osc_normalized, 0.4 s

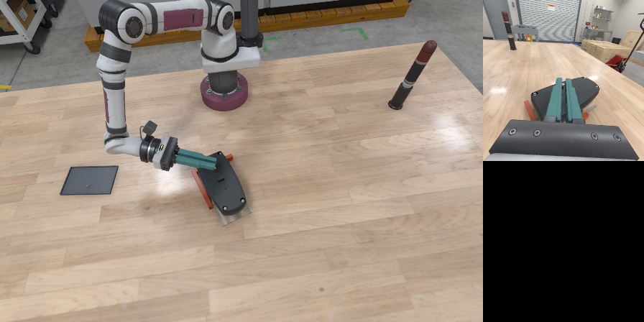R 373 -67 115, 30 93 -18, 95 -31 1, 6. Camera 769 -24 697, -56 5 -83, 14 99 -3

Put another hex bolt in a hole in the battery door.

[0.002, 0.006, -0.013, 0.002, 0.009, 0.001, 1.00]
